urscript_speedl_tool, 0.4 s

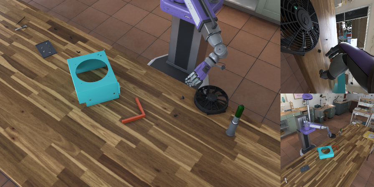R 294 1269 1135, -60 78 17, -35 -7 -94, 52, tips 15 14 122, 21 80 123, 4 81 123, -13 83 120, -28 84 106. Base. Camera 1344, 0 77 63, 100 0 0

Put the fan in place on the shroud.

speedl(in_tool([0.014, -0.060, -0.005, -0.22, -0.52, -0.43]), a=5)
rq_move(107)
set_thumb([0.000, -0.004, 0.001])
set_index([0.000, 0.007, 0.000])
set_middle([0.000, 0.005, 0.001])
set_ring([0.000, 0.000, 0.000])
set_little([0.000, 0.000, 0.000])
set_base([0.000, 0.000, 0.000])
